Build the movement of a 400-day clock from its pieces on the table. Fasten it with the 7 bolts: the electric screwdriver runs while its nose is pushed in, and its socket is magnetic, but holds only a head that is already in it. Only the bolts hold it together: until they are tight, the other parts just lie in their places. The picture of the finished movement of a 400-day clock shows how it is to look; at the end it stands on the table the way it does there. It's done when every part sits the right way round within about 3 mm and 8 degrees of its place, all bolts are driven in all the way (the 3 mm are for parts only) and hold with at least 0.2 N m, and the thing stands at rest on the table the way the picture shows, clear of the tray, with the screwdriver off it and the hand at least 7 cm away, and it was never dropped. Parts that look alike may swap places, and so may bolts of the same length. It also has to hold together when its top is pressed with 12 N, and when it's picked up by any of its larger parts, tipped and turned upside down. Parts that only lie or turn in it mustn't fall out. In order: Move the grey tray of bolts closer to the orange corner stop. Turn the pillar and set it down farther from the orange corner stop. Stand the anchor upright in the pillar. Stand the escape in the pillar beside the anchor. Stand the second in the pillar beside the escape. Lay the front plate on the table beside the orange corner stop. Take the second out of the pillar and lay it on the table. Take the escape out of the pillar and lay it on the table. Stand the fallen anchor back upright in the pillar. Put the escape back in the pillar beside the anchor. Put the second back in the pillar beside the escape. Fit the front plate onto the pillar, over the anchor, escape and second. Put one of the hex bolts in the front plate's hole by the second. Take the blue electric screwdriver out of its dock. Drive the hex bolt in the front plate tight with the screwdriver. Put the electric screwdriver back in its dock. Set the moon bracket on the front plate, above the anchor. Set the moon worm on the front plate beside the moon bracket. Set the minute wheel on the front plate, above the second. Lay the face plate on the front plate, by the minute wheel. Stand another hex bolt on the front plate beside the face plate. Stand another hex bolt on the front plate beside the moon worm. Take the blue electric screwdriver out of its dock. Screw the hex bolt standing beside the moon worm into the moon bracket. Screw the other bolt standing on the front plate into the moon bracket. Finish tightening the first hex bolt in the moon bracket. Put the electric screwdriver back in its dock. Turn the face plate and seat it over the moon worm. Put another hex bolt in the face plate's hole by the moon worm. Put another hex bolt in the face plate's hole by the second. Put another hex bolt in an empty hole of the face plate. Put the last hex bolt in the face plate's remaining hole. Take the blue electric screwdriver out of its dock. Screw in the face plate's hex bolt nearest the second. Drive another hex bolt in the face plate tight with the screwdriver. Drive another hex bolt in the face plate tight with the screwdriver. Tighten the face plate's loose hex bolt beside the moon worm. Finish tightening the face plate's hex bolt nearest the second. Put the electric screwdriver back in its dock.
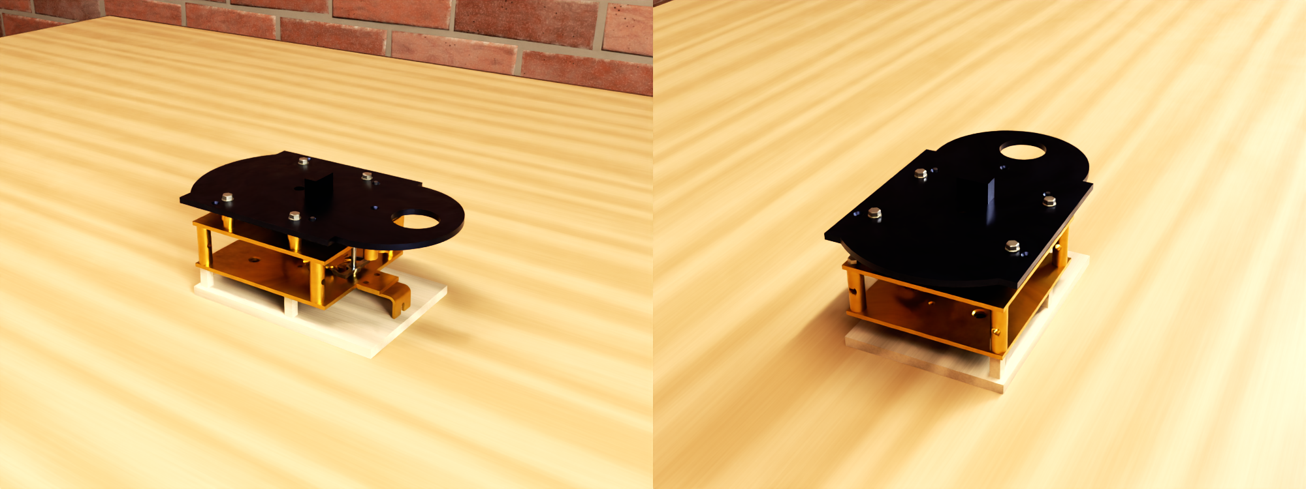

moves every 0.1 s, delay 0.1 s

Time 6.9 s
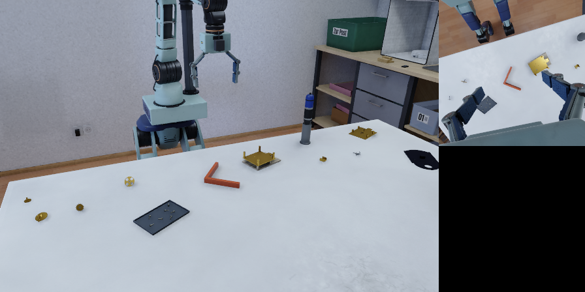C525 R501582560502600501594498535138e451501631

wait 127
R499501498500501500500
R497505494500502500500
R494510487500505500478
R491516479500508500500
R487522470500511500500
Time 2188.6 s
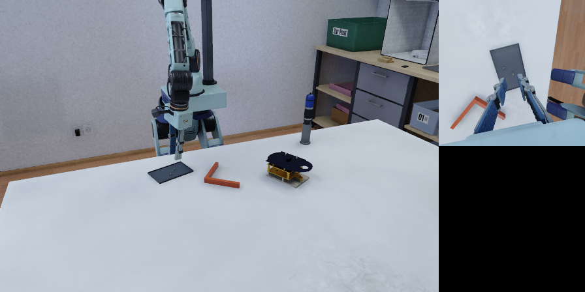C525 R459642539488599509440485579030e460511594

R489519489495503494500
R495515495497501498500
R499510499
R500506500
R500502500500500500500
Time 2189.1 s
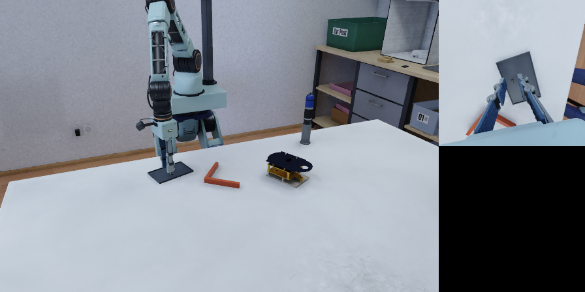C525 R453651534499600501444499583030e451515591

hold
hold
hold
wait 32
R500501500500500500482
R500503500500501500500
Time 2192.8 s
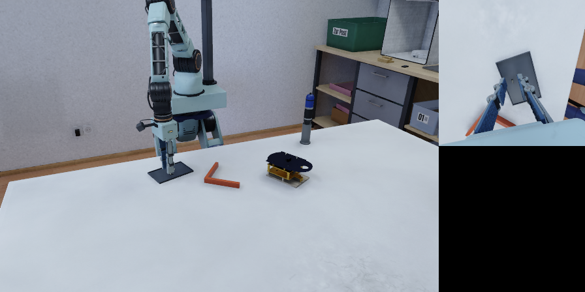C525 R453651534499600501444499583030e451516590

R501505500
R501507500500502500500
R500509500500503500500
R500509500
R500508500
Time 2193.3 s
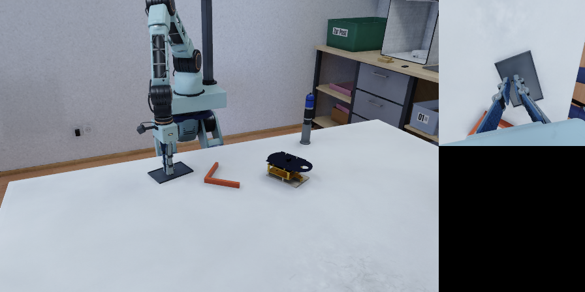C525 R454654534499600501446499584012e451517589

R500506500
R500504500
hold
hold
hold
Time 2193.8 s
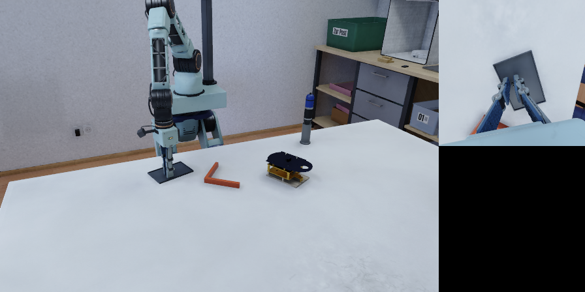C525 R454657534500600501447499585012e451519587

hold
hold
R500501500
R500503500
R500504500e498505500
R500500500
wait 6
R500501500
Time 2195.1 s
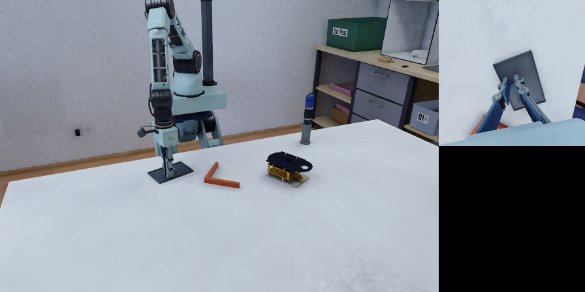C525 R454657534500600501447499585012e450520588

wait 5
R500501500500500500494
R500501500500500500494
R500501500500500500490
hold
hold
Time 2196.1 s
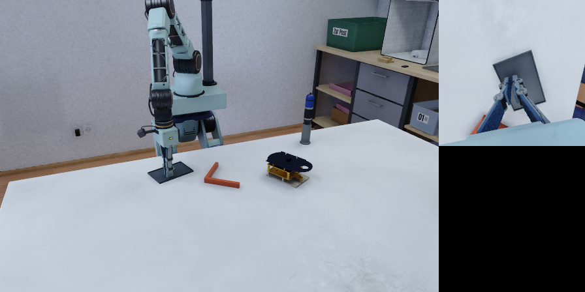C525 R454657534499600501447498585006e450520588

hold
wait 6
R503498499500503499500
R507495499501506497500
R513489498502513495500
R519484497503520493500
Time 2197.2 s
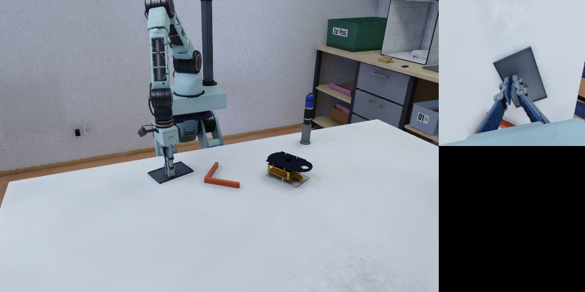C525 R456656534502600502453499588006e450519588

R526481496504526490500
R531480497506530489500
R534479496509533488500
R535480496510533488500
R534483496512532488500
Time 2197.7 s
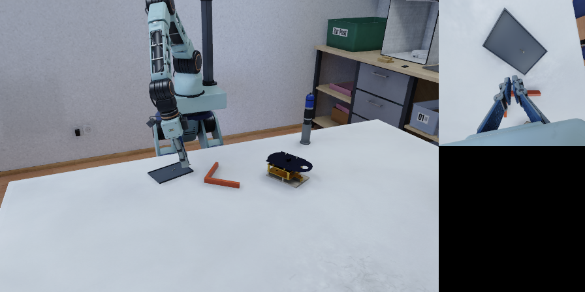C525 R472645532523597507505492600006e450517590

R534485496513532489500
R535486495515531489500
R534487496516530489500
R533487496518530489500
R533489496519529490500
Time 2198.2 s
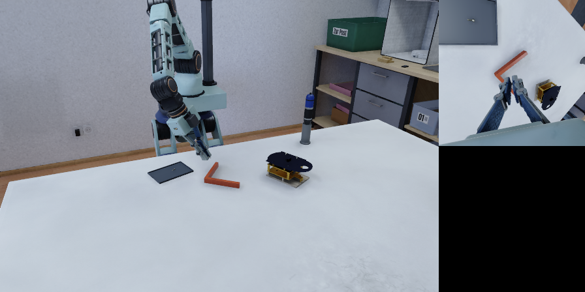C525 R489637530545589511551465579006e452518588

R533490495520528491500
R534490495521527491500
R535491496524527491500
R534493496525526491500
R534494496525524491500
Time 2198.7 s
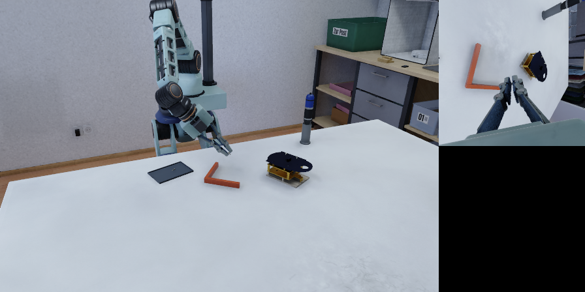C525 R508631527565574514571433524006e455523583

R534494496526522492500
R534496496528522492500
R534497496529521492500
R534497496530519493500
R535498496531518493500
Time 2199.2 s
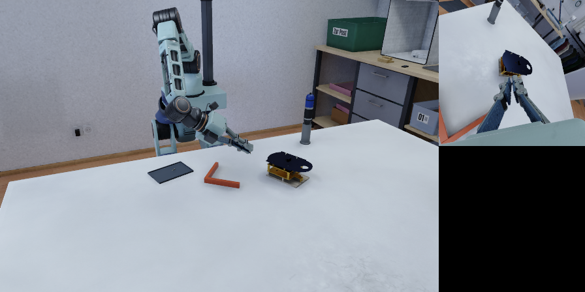C525 R528628524583553517554431453006e458532576

R536500496531517493500
R535501497532515493500
R536503497533513493500
R534505496532511494500
R530509497529509495500
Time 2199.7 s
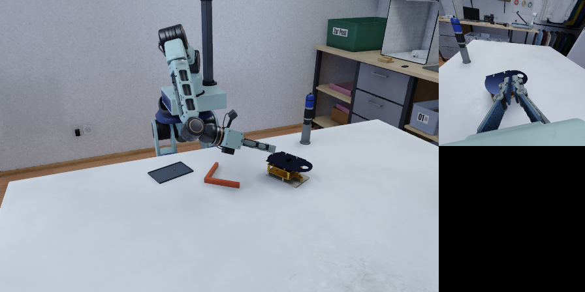C525 R545629522592534519531464412006e463545569

R524514497524507496500
R516516498516505497500
R509516499509503498500
R504513500504502499500
R502510500
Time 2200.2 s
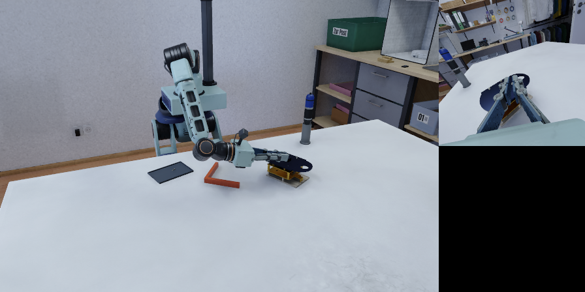C525 R556636520596520519520500402006e467561563

R500505499
hold
hold
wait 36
R500501500
R500502501
